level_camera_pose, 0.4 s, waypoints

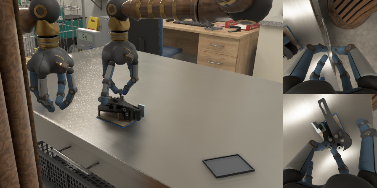R -72 392 1010, 0 100 0, -92 0 40, 11, tips 0 -15 178, 116 0 177, 0 16 179, -116 0 177. L -264 380 858, 0 100 0, -18 0 -98, 29, tips 0 24 179, 24 0 179, 0 -24 179, -23 1 179. Base. Camera 488, 0 37 93, 100 -1 0
R482598503500600500408500540011t500500500i500500500m500500500r500500500 L434595464500600500482500402029t500500500i500500500m500500500r500500500 B500500500

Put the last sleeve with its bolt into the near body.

R482599503500600500408500540000t500505497m500491495 L434595464500600500482500402028
